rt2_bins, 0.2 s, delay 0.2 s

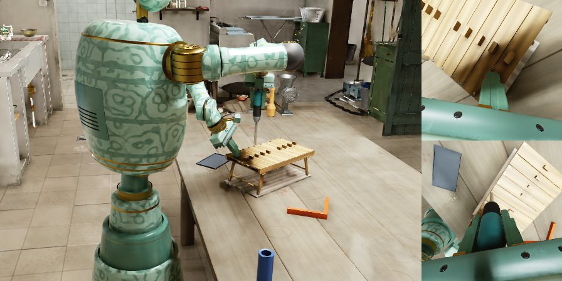R 476 -139 1043, 0 0 -100, 71 -71 0, 31. L 336 -176 892, 50 -29 -82, -85 -32 -41, 0. Base. Camera -816 -1275 1507, 64 69 -34, 74 -67 2

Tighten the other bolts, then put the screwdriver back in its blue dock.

0 136 127 128 128 128 128 255 128 128 128 128 128 128 251 128 128 128
